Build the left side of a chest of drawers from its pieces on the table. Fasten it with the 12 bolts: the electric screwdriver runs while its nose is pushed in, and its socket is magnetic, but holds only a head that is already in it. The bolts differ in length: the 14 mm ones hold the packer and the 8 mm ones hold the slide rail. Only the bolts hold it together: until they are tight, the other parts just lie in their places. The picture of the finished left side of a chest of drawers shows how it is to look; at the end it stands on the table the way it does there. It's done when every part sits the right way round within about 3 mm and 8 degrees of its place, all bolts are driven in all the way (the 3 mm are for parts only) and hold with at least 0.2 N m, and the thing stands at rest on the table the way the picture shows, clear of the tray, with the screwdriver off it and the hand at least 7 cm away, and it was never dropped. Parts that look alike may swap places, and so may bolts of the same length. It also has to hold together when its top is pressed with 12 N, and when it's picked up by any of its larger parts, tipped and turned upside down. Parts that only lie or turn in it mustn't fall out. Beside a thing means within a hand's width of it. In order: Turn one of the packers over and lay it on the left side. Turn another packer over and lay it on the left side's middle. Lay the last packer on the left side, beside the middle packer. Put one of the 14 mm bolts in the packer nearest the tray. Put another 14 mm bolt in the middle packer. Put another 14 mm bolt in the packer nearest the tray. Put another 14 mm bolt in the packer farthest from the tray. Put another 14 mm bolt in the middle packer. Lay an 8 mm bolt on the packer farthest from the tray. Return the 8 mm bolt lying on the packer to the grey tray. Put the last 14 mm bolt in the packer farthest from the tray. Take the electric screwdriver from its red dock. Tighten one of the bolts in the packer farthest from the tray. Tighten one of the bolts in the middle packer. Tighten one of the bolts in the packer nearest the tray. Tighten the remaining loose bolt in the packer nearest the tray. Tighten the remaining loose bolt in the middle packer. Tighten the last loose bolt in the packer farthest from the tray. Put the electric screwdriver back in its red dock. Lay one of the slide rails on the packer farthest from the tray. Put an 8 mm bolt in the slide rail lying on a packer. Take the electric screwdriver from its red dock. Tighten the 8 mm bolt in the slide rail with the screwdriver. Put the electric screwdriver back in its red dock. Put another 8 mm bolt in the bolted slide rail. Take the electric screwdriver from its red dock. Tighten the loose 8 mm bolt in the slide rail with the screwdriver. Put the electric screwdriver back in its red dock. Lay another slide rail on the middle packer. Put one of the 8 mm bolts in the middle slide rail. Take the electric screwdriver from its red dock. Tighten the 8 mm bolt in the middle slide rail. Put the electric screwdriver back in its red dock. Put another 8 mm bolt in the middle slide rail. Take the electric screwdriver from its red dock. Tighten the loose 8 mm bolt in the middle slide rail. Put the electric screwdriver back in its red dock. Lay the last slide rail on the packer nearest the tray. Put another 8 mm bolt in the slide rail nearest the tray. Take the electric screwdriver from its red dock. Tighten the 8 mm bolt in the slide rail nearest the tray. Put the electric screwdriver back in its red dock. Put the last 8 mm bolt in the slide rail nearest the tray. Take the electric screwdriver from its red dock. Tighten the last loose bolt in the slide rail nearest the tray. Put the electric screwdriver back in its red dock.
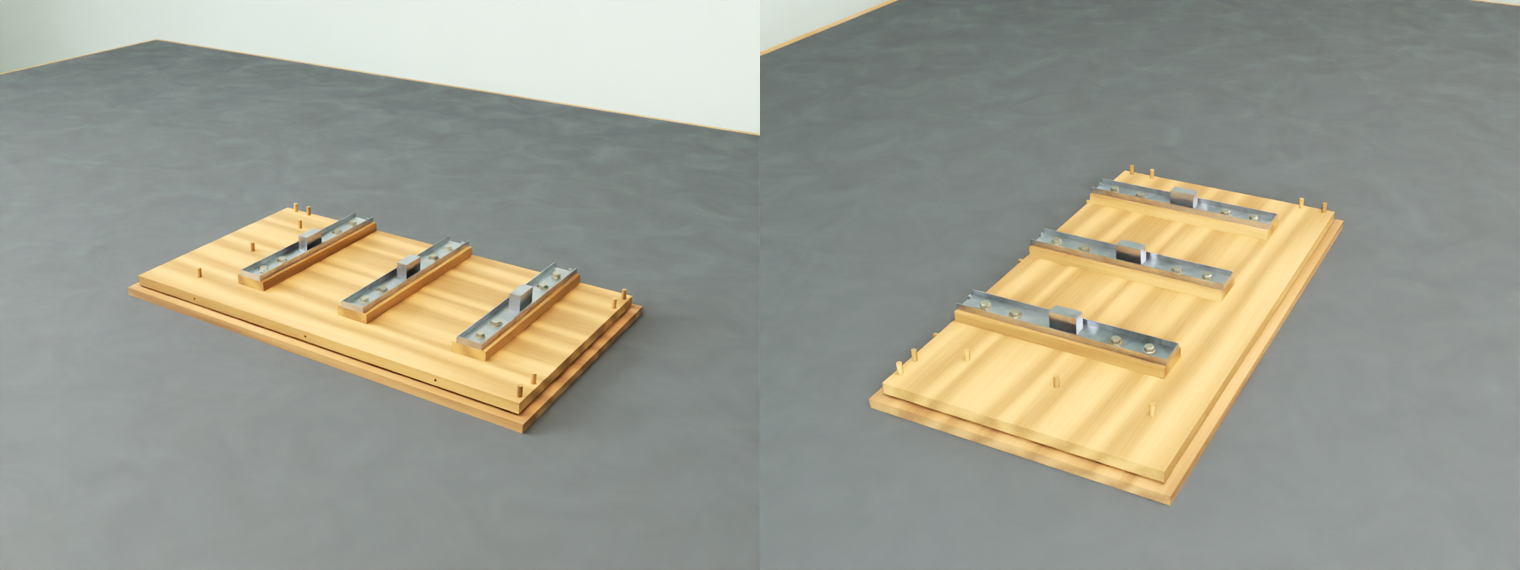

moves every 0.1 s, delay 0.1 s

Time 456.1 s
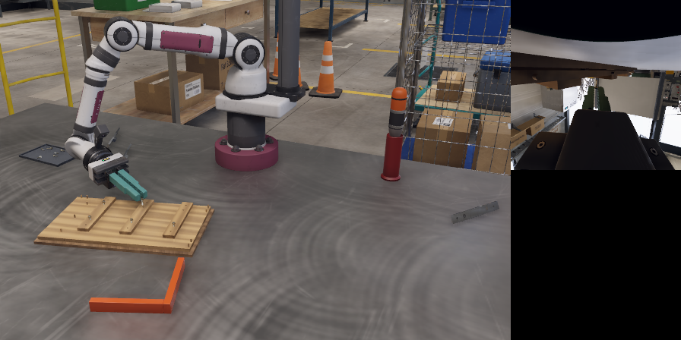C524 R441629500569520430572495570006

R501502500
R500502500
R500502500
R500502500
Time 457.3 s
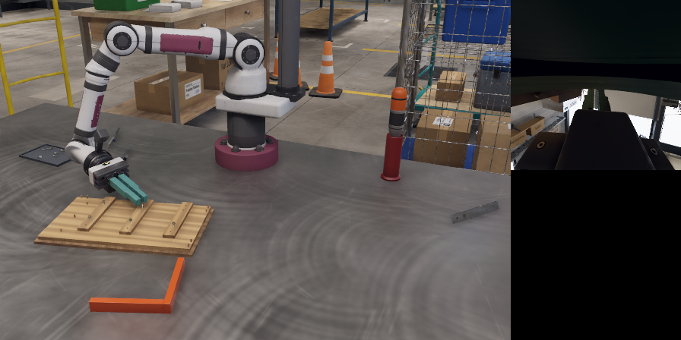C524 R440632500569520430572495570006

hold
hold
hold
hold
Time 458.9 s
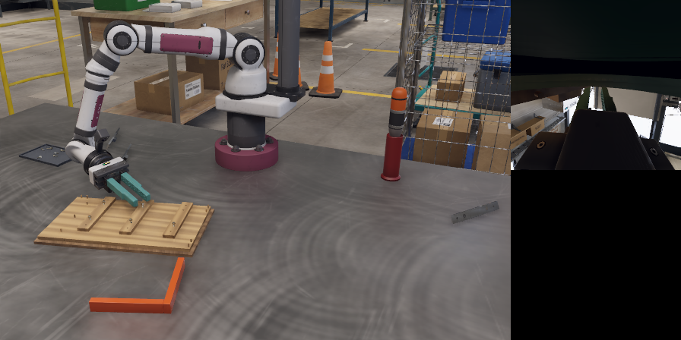C524 R440631500569520430572495570010

hold
hold
hold
hold
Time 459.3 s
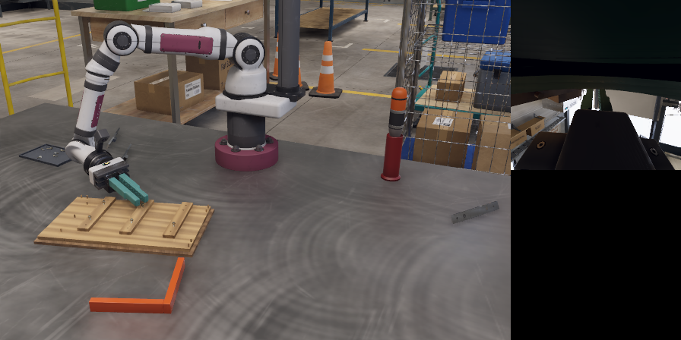C524 R440632500569520430572495570010

hold
hold
hold
hold
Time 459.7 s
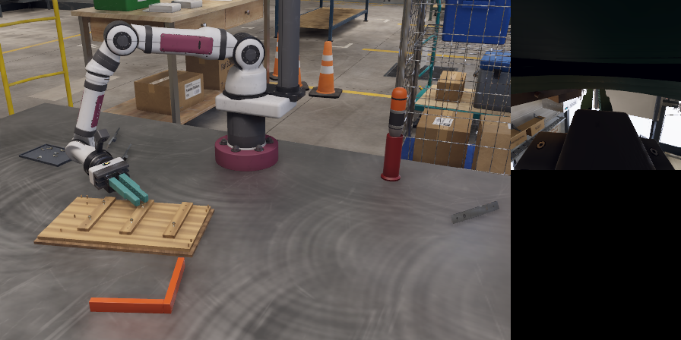C524 R440632500569520430572495570010

hold
hold
hold
hold
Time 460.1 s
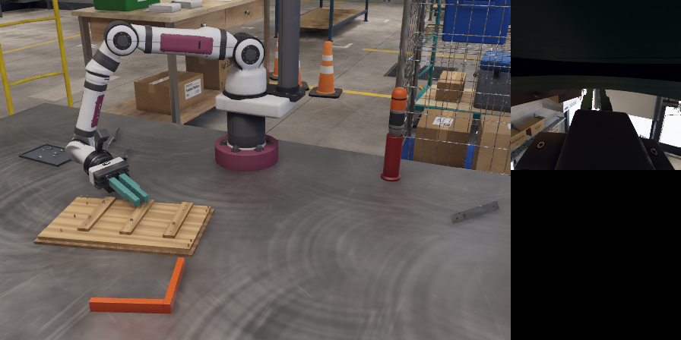C524 R440632500569520430572495570010

hold
hold
hold
hold
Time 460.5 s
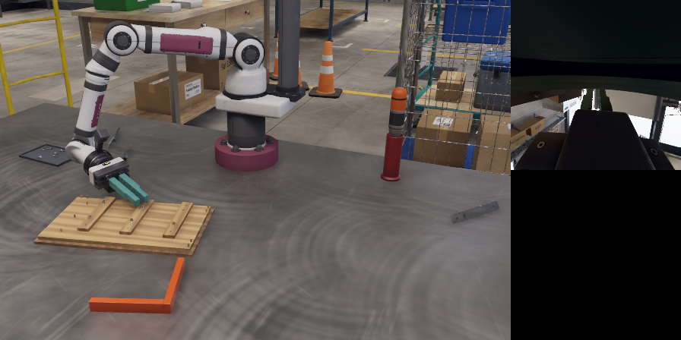C524 R440632500569520430572495570010

hold
hold
hold
hold
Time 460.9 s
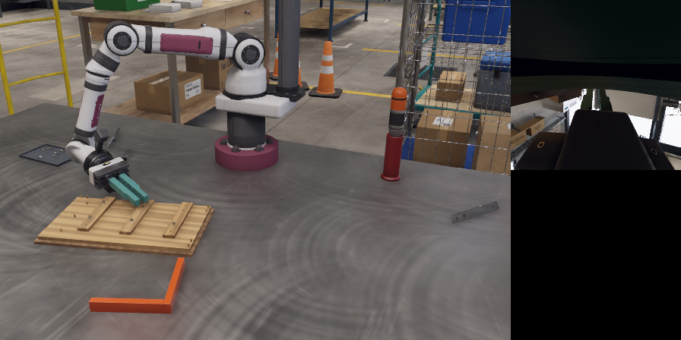C524 R440632500569520430572495570010

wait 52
R500497500
R500489500
R498479503501500501500
R492471511505500502500
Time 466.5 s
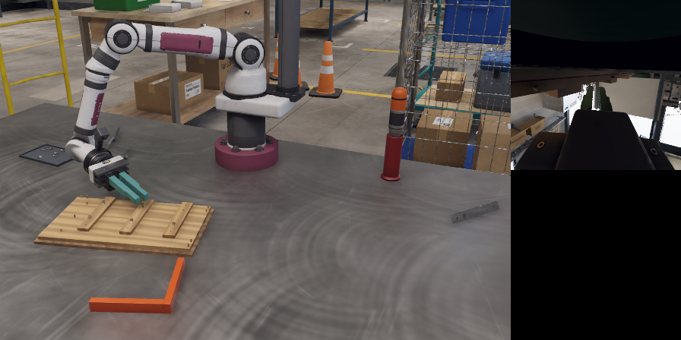C524 R440628500569520430572495569010

R484471521510500503500
R475479532514500505500
R470488539516501506500
R468494543518501507500
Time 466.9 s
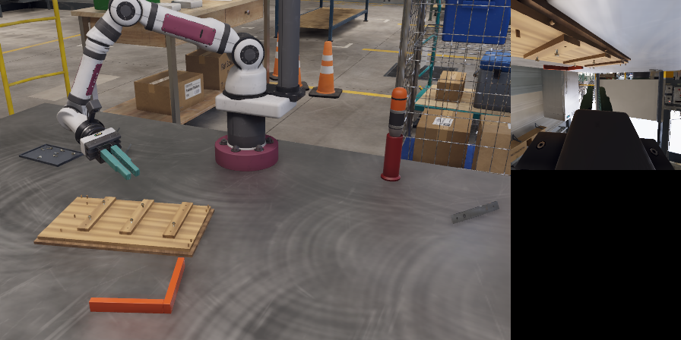C524 R430617513565538435574487566010

R467497545520502508500
R466500546521502509500
R466502546521503510500
R465504545522504511500
